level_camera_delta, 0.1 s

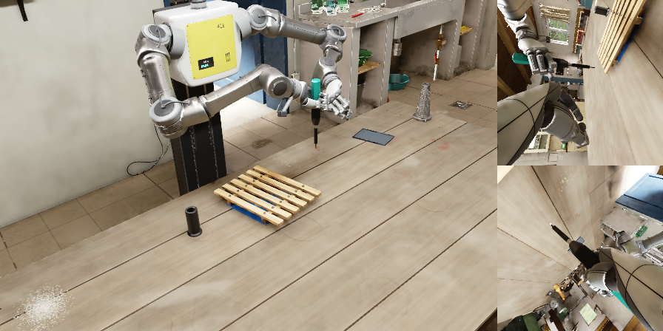R 241 577 1350, 96 24 -16, 3 47 88, 0, tips 25 83 119, 25 77 89, 6 49 77, -12 46 76. L 318 683 1493, 59 67 -46, 46 19 87, 0, tips 18 -41 122, 20 -61 124, 6 -48 78, -11 -43 71. Base. Camera 876, -4 50 87, 100 7 0

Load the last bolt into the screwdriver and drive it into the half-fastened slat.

R464509504501501501500t503513490i500497498m500500497r500501497 L512497522505489513501t500501500i500500500m500500502r500500501 B500500500
